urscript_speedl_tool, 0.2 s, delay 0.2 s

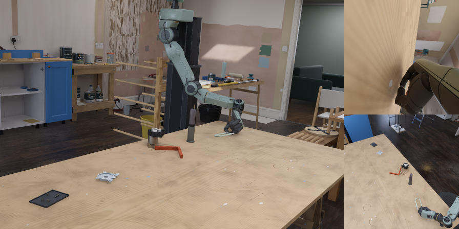R 385 602 2252, -72 55 -43, 51 0 -86, 0, tips 23 44 129, 25 66 131, 8 54 76, -14 51 68. Base. Camera 615, 1 22 98, 100 -7 0

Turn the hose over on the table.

speedl(in_tool([0.000, 0.000, 0.000, 0.00, 0.00, 0.00]), a=5)
rq_move(255)
set_thumb([-0.001, -0.009, 0.004])
set_index([-0.004, 0.009, 0.000])
set_middle([0.000, 0.000, 0.000])
set_ring([0.000, 0.000, 0.000])
set_base([0.000, 0.000, 0.00])
